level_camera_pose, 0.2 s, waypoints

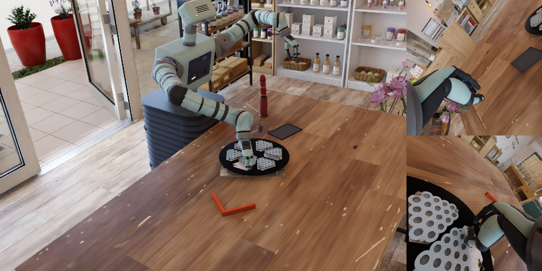R 125 967 1468, 0 100 4, 2 4 -100, 8, tips 14 25 90, 15 54 91, 6 36 62. L 409 712 2079, 0 100 0, -68 0 73, 10, tips 13 -27 105, 18 -51 105, 3 -50 105. Base. Camera 1007, -3 48 88, 100 7 0
R531742617500600504502504400008t500500500i500500500m500500500 L602678770500600500432500573010t500500500i500500500m500500500 B500500500

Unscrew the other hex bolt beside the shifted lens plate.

R531742617500600504502504400003t500504500i500496500
